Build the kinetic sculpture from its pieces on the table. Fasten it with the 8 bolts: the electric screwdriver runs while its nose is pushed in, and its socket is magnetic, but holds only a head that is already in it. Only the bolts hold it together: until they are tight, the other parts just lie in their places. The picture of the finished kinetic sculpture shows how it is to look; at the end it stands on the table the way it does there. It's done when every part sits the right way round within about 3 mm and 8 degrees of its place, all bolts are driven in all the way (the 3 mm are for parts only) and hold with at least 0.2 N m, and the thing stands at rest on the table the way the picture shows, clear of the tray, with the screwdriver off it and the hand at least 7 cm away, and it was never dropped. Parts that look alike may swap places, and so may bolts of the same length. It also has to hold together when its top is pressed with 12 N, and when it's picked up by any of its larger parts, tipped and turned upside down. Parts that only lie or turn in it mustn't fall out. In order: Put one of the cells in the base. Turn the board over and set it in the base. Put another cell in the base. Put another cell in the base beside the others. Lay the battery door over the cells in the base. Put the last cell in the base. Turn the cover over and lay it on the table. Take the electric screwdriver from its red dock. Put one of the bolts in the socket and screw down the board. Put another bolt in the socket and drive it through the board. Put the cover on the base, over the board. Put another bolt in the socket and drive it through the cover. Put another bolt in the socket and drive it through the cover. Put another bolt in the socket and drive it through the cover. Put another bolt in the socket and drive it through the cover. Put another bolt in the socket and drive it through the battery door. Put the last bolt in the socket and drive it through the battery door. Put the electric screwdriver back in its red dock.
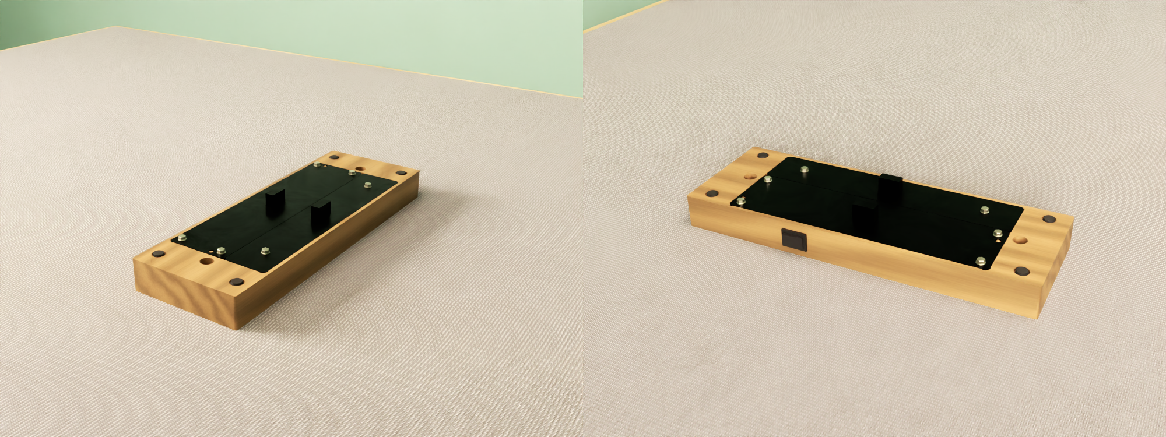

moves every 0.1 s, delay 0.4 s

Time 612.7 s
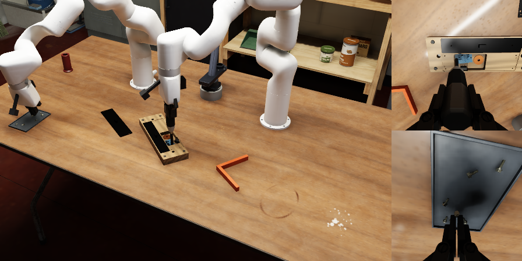C536 R331756635507597525404500528002e409644663 L477722582499600500461500592030e570624622

hold
hold
hold
hold
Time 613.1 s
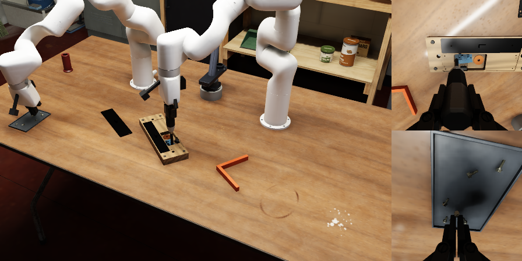C536 R331756635507597525404500528002e409644663 L477722581499600500460499592030e569624622

hold
hold
hold
hold
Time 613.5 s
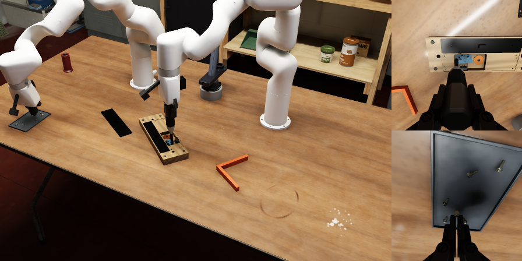C536 R331756635507597525404500528002e409644663 L477722581499600500460499592030e569624622

L502505500
hold
hold
hold
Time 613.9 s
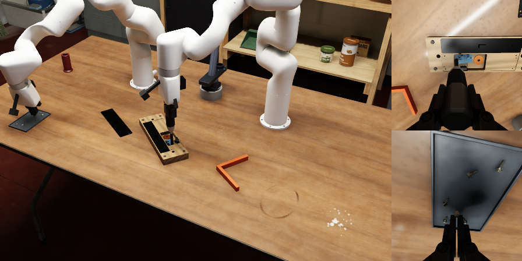C536 R331756635507597525404500528002e409644663 L477722582499600500461500592030e569624622

L502506501
L502505501
hold
hold
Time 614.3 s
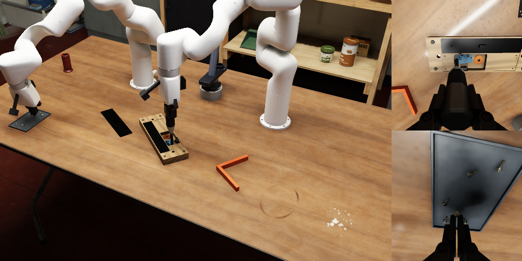C536 R331756635507597525404500528002e409644663 L477722581499600500461500592030e569624622

hold
hold
hold
hold
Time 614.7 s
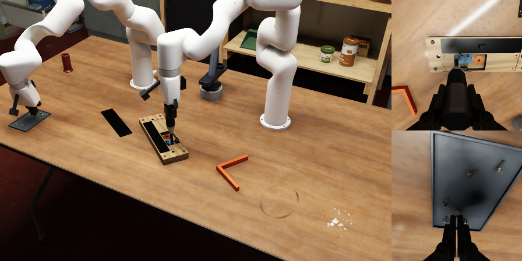C536 R331756635507597525404500528002e409644663 L477722581499600500461500592030e570624622

hold
hold
hold
hold
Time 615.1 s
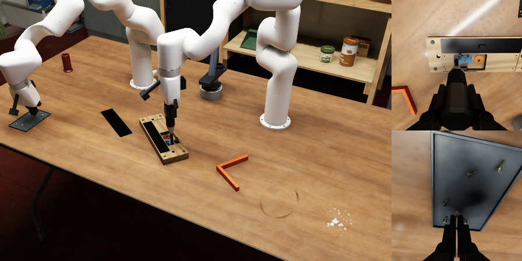C536 R331756635507597525404500528002e409644663 L477722581499600500461499592030e570624622

L502505500
L502504501
hold
hold
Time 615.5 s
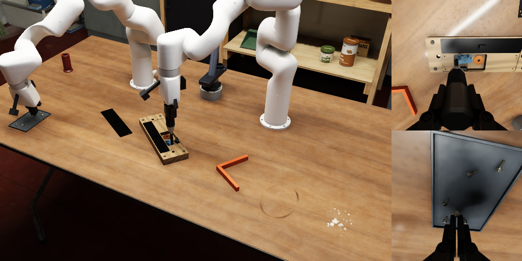C536 R331756635507597525404500528002e409644663 L477722582499600500461500592030e570624622

hold
hold
hold
hold
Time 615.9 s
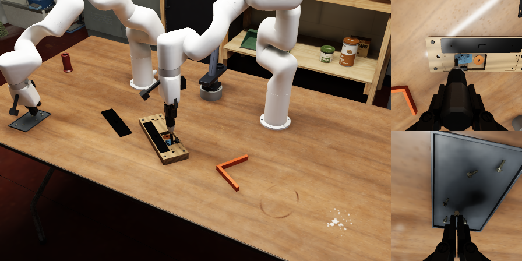C536 R331756635507597525404500528002e409644663 L477722581499600500461500592030e570624622

hold
hold
hold
hold
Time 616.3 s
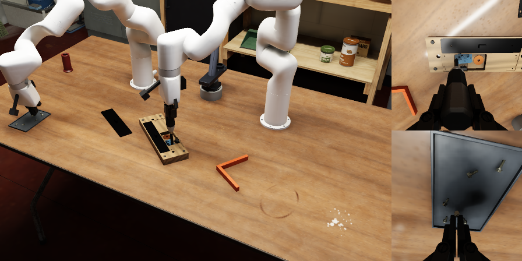C536 R331756635507597525404500528002e409644663 L477722581499600500460499592030e570624622

hold
hold
hold
hold
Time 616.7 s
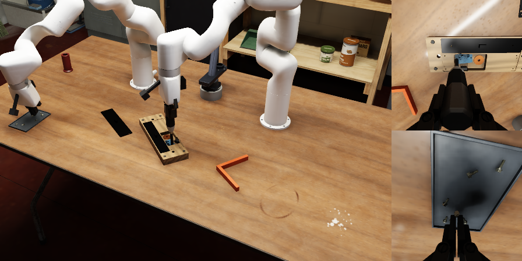C536 R331756635507597525404500528002e409644663 L477722582499600500461500592030e570624622

hold
hold
hold
hold
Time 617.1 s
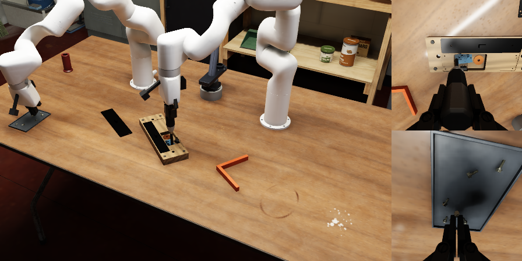C536 R331756635507597525404500528002e409644663 L477722581499600500460500592030e570624622

hold
hold
hold
hold
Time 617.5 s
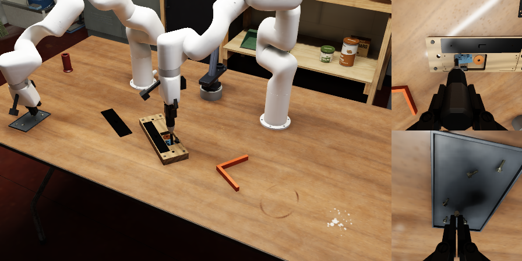C536 R331756635507597525404500528002e409644663 L477722582499600500461500592030e570624622

hold
hold
hold
hold
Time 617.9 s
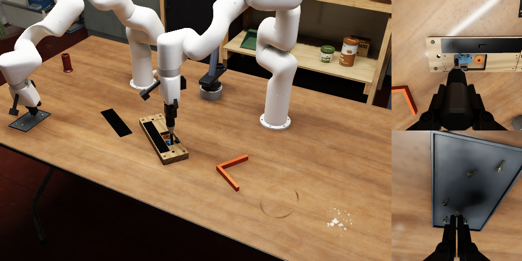C536 R331756635507597525404500528002e409644663 L477722581499600500461500592030e570624622

hold
hold
hold
hold
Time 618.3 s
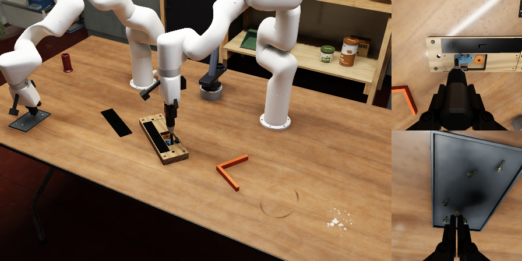C536 R331756635507597525404500528002e409644663 L477722581499600500460500592030e570624622

hold
hold
hold
hold
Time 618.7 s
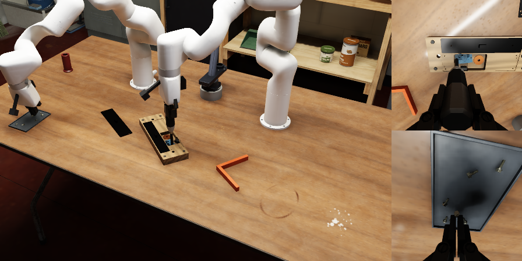C536 R331756635507597525404500528002e409644663 L477722581499600500461500592030e570624622

hold
hold
hold
hold
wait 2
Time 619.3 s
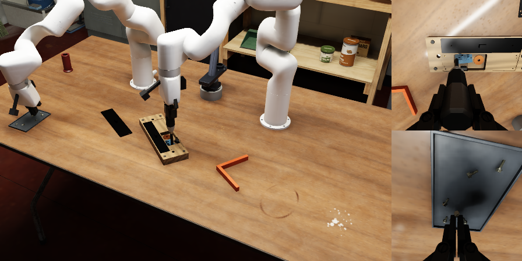C536 R331756635507597525404500528002e409644663 L477722581499600500461500592030e570624622

hold
hold
hold
hold
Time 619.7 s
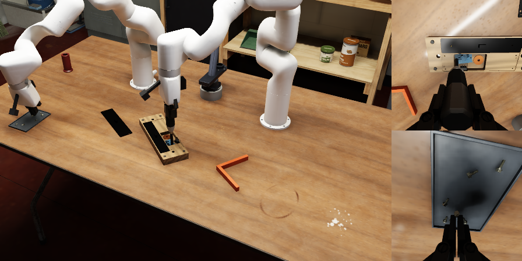C536 R331756635507597525404500528002e409644663 L477722582499600500461499592030e570624622

hold
hold
hold
hold
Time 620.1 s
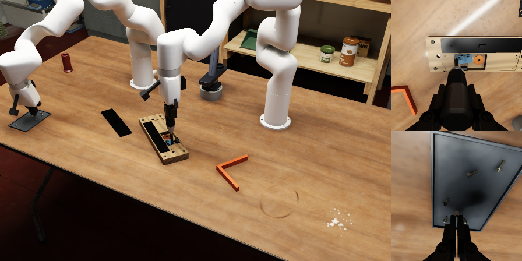C536 R331756635507597525404500528002e409644663 L477722582499600500461500592030e570624622

hold
hold
hold
hold
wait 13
